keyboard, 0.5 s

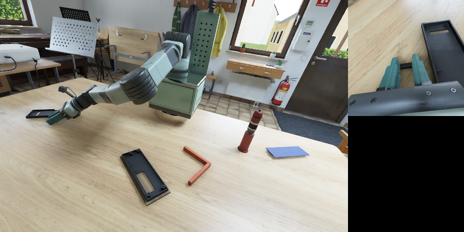R -517 440 632, -80 53 -29, -34 0 94, 28. Camera 458, 6 49 87, 99 -12 0

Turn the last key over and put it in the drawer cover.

> a2 r10 s1 i1 e3 l5 x3
